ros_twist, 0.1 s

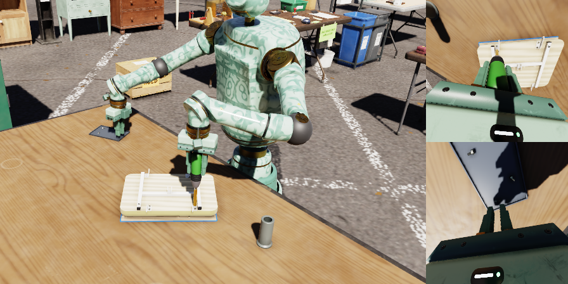R 535 -232 33, 0 0 -100, -83 -55 0, 14. L 469 378 177, 0 0 -100, 77 -64 0, 33. Base. Camera 963 1350 849, -43 -77 -47, -89 46 6

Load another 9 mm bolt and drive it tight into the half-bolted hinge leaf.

right_twist: {linear: {x: 0.000, y: 0.000, z: 0.000}, angular: {x: 0.00, y: 0.00, z: 0.00}}
right_gripper: {position: 0.014}
left_twist: {linear: {x: -0.006, y: 0.003, z: 0.000}, angular: {x: 0.00, y: 0.00, z: 0.00}}
left_gripper: {position: 0.023}
cmd_vel: {linear: {x: 0.000, y: 0.000}, angular: {z: 0.00}}
